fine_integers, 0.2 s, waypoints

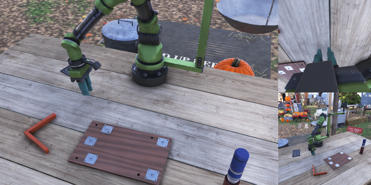R 246 -187 808, -1 14 -99, -100 -10 0, 21. Camera 966 331 1502, -72 -29 -64, -36 93 -1
24558,-18662,80829,-22532,20387,1555,2062

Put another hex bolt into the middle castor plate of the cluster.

20014,-20892,80714,-22368,20090,2123,2062
